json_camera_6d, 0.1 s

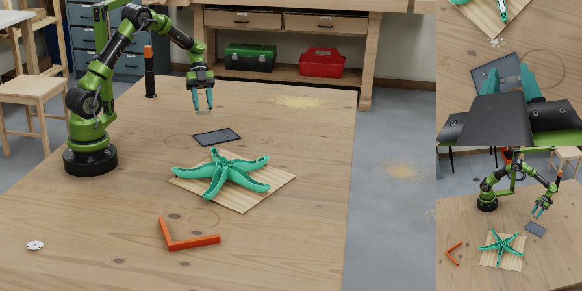R -51 -137 1872, 13 96 -26, -98 8 -20, 38. Camera 809, -1 -90 -44
{"arm": {"position": [-0.051, -0.137, 1.872], "rotation": [0.165, -0.284, -0.944, -0.977, 0.082, -0.196], "gripper": 0.038}}

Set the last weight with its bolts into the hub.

{"arm": {"position": [-0.043, -0.128, 1.843], "rotation": [0.055, -0.280, -0.958, -0.998, 0.008, -0.059], "gripper": 0.034}}
